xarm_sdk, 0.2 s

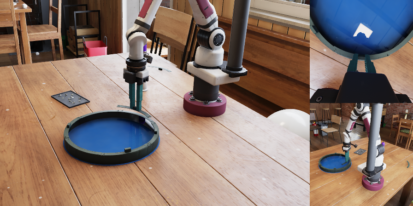R 311 13 74, 0 -1 -100, 45 -89 1, 17. Camera 787 1018 585, -44 -80 -41, -88 47 3
arm.set_servo_cartesian([311.3, 13.4, 74.3, 179.7, 0.2, 26.9])
arm.set_gripper_position(181)

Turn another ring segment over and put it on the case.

arm.set_servo_cartesian([306.3, 10.3, 69.3, 179.6, 0.2, 26.9])
arm.set_gripper_position(130)
